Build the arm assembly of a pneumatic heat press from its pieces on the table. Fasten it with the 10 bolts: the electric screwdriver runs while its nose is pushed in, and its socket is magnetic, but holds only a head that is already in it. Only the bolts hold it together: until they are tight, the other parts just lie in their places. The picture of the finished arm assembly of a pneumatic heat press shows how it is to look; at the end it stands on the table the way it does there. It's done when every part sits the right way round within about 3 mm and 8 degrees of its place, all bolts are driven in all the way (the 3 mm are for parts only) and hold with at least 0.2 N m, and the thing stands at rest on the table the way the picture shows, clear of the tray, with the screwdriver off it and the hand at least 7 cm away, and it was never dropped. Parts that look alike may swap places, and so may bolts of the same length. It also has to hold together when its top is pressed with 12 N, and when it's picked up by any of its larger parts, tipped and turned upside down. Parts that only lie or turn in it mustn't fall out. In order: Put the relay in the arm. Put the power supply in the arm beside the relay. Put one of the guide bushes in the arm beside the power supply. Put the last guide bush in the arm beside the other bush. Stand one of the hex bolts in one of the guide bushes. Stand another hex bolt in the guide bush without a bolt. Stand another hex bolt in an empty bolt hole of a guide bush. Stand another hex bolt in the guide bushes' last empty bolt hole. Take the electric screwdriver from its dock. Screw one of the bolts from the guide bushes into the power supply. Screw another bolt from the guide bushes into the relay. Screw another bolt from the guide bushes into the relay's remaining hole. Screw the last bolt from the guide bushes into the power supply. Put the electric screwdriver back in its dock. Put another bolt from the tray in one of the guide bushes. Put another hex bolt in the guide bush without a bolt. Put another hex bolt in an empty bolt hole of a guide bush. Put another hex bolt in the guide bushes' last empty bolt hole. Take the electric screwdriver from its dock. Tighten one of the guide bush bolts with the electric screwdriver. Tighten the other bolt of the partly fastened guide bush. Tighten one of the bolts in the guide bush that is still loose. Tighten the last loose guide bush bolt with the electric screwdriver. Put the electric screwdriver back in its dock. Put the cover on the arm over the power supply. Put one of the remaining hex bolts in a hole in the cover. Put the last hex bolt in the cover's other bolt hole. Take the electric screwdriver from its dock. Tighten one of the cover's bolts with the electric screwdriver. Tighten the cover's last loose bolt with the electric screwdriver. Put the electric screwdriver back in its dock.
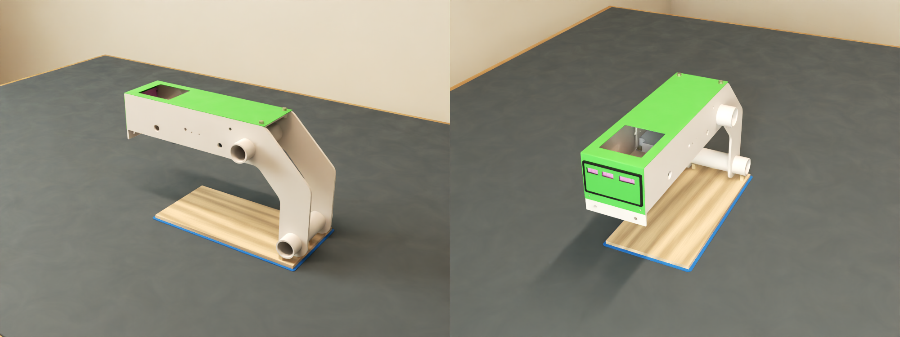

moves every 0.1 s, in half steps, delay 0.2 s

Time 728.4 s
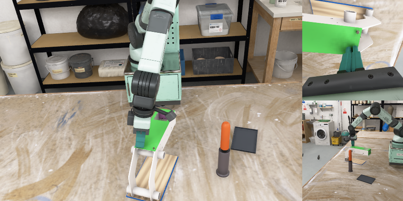C532 R479659433483599502489500401005e509553495

R498504498500540500500
R498504498500540498500
R498504498500540498500
R498506498500540500500
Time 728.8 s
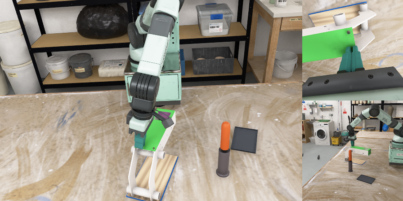C532 R479659432485599506460500408005e510557493

R498506498500540502500
R498504498500540500500
R498504498500540500500
R496504498500542500500
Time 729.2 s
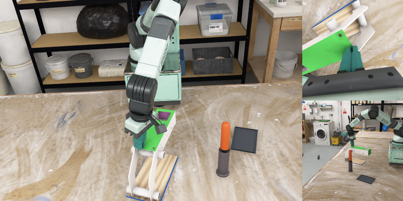C532 R478659431487599511435500424005e511560491

R496504498500540500500
R496504498498540500500
R496504498498540500500
R496504498500540500500
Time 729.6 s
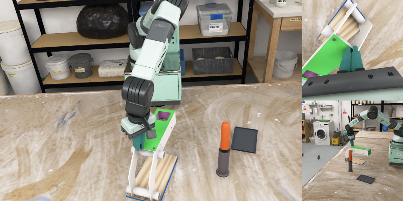C532 R478659431491599513415500447005e511562489

R496504498500540500500
R496504500500538500500
R496504500500540500500
R496504500500540500500
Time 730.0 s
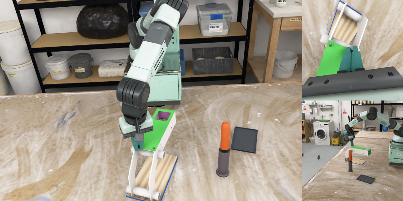C532 R477659430496599515404500473005e510564487

R496504500500540502500
R496504500500540502500
R494506501500542500500
R496504502498540500500
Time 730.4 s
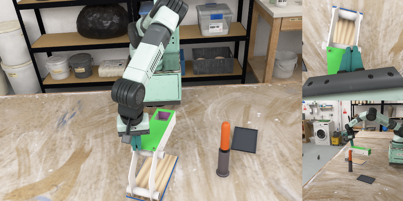C532 R476659430500599516400500503005e510566486

R496504502498538502500
R496504502500528502500
R498504502500514500500
hold
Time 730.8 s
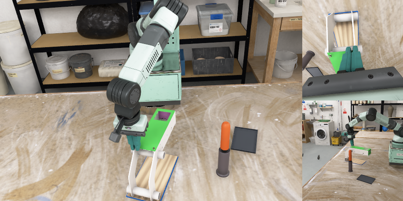C532 R476659431504599515404500529005e510566486

hold
Re490494501
hold
R498502500
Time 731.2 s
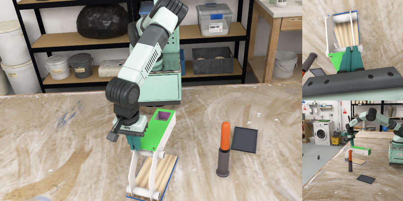C532 R476659431504599514405500531005e509566486

hold
R500500500
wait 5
R500498500
hold
R498496500
hold
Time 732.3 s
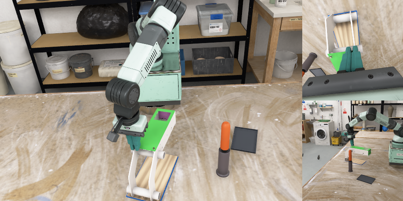C532 R476659431504599514405500530005e509565486

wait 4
R500496500500500500514
R500496500500500500510
hold
hold
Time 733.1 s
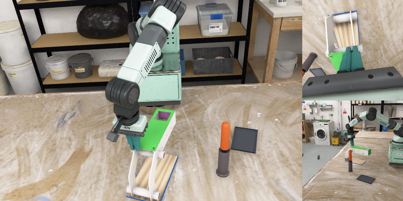C532 R476659431505599514405500531011e508565486

R500496500
R500486502
R500476500500500500509
R500470500
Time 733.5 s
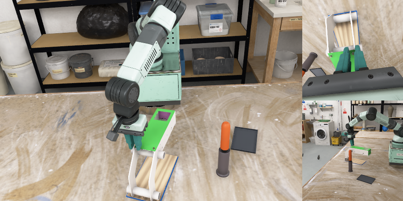C532 R475658431505599514405500530015e508564487

R500474500
hold
R500498500
hold
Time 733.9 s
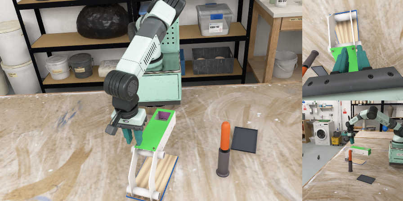C532 R476653431505599514405500531024e508562488

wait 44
R504498502500494500503
R522496504500478500500
R543492504498460500507
R557488507496446500500
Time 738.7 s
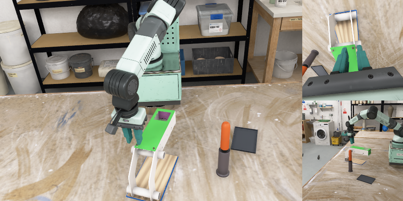C532 R476653431504599515404500527024e509561489

R565488508496440500504
R567488508496438500500
R567488508496438500504
R569488508496436498500
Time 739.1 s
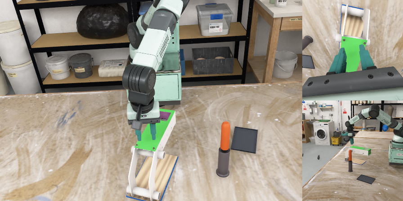C532 R489650432498599513401500487035e516556495

R569490508498438498504
R569488508498438498500
R571488508496438496504
R569488508498438496500
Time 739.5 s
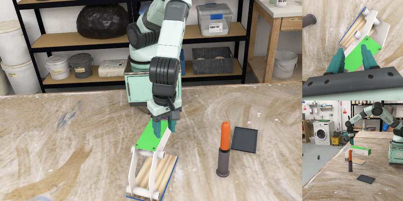C532 R504648434494600508418500443043e520552502

R571486510498438496504
R571486510498438496500
R569488508498438496504
R569490506500438496500
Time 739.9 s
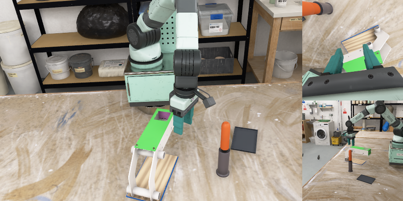C532 R519645436494600503453500412051e522548507

R569490508500438496504
R571488510500438496500
R571488508500438496504
R571488508502438496500
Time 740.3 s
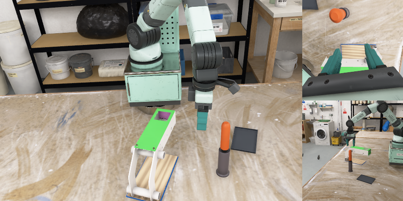C532 R534643438496600500498500400058e523546509

R565492510502442496500
R549508510502456496500
R531520505500472498500
R514522501500488500500
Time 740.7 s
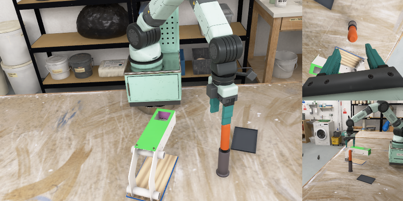C532 R548641440499600500541500409062e525547509

R504518502500496500505
R500512500
R500506500
hold
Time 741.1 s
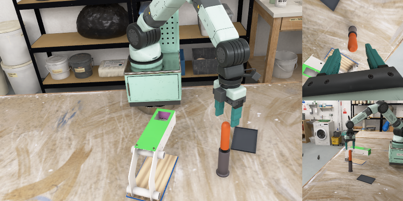C532 R551645440499600500549500413062e526549508

R500502500500500500497
R500500500
hold
hold
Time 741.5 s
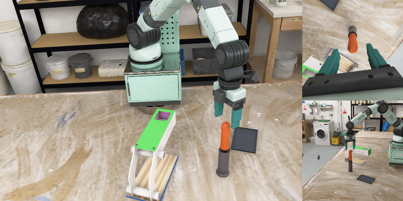C532 R551646440500600500548500413064e526549508

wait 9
R500502500500500500492
R498520500
R498540500500500500483
R500554500
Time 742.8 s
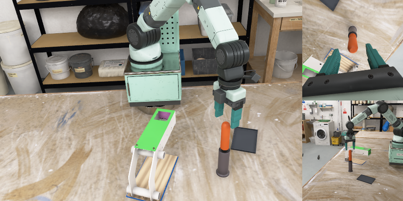C532 R551647440500600499548500413056e526550508

R502558498500500500496
R500552498
R500540500
R500528502
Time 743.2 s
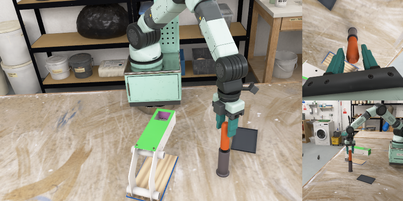C532 R551659440500600500548500413043e528555504

R500518500
R500510500
R500506500500500500503
R500504500
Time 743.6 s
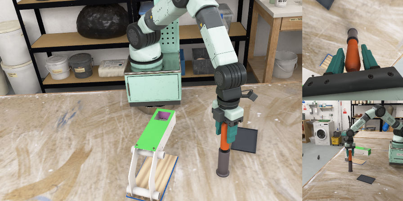C532 R551663440500600500548500413043e529557503

hold
R500500500500500498497
hold
R500500500500500500500
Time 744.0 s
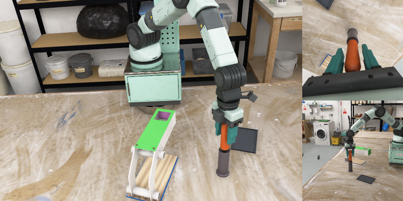C532 R551664440500600500548500413046e529557503

hold
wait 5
R500500500500500500460
R500500500500500500460
R500500500500500500460
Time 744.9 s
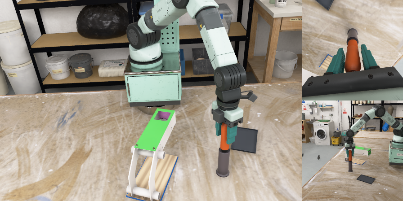C532 R551664440500600500548500413042e529557503

R500500500500500500463
hold
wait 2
R500492500
R500482500
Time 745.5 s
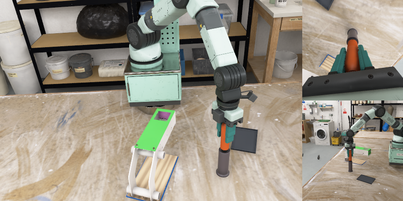C532 R551664440500600500548500413029e529557503

R502474500
R502472500
R500480500
hold
